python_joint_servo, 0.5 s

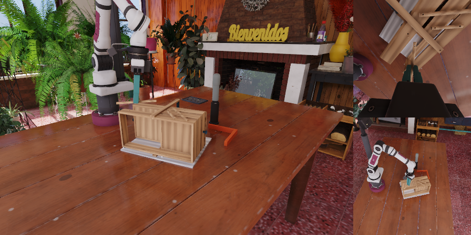R joints 6 17 107 -26 69 -79, 350 -61 193, -7 -9 -99, 84 -53 0, 6. Camera 954 -446 395, -67 65 -36, 69 72 -1
arm.servo_j([0.105, 0.305, 1.863, -0.451, 1.210, -1.382])
arm.gripper.move(0.006)

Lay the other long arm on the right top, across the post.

arm.servo_j([0.029, 0.338, 1.901, -0.431, 1.115, -1.414])
arm.gripper.move(0.000)
